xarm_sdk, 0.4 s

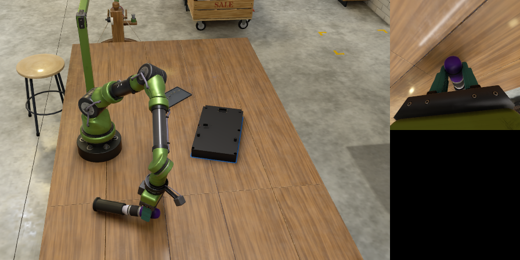R 167 -412 824, -18 10 -98, -47 -88 -1, 35. Camera 143 -1389 1902, 13 78 -61, 99 -14 3
arm.set_servo_cartesian([166.8, -411.7, 824.0, -179.6, 12.1, -28.0])
arm.set_gripper_position(315)

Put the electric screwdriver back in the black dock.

arm.set_servo_cartesian([152.2, -404.9, 858.6, -179.8, 12.8, -27.8])
arm.set_gripper_position(228)
